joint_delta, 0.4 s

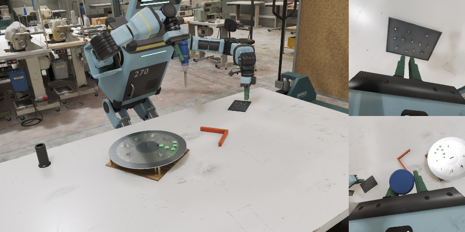R joints 141 29 -76 108 -96 101 -102, 517 -99 348, 50 0 -87, 0 -100 0, 34. L joints 110 49 -82 91 -98 90 -115, 562 303 60, 0 0 -100, -40 91 0, 12. Torso joints 349. Base. Camera 1489 -1026 645, -69 60 -39, 67 74 -6

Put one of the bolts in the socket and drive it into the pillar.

R501500501500500501500466 L463562512573486487789497 B500500500
